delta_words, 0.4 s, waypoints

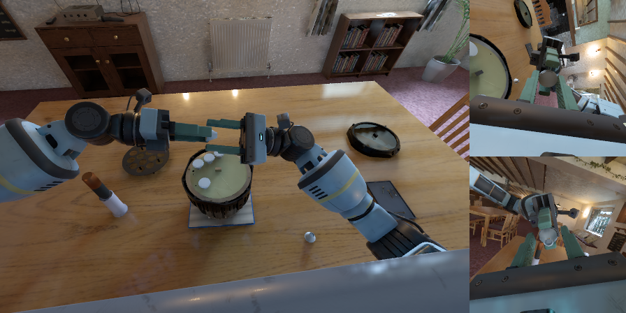R -51 300 323, -96 -25 -12, 2 -48 87, 46. L -65 297 321, 96 24 14, 28 -84 -47, 31. Base. Camera 628, 0 75 66, 100 0 0

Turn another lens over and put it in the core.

R right 14 down 4 tipaway 0 L left 6 up 2 tipleft 1 close 30 B500500500
